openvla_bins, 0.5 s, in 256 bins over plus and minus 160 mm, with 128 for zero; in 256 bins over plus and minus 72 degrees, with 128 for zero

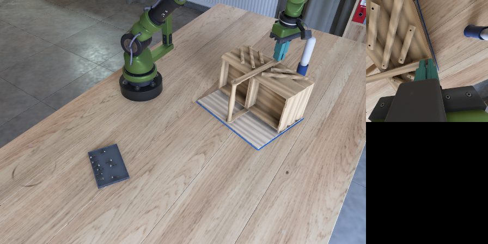R 334 -230 1078, -4 69 73, 86 -35 37, 6. Camera 1533, 1 -72 -69

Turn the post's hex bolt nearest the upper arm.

128 128 130 123 166 163 0
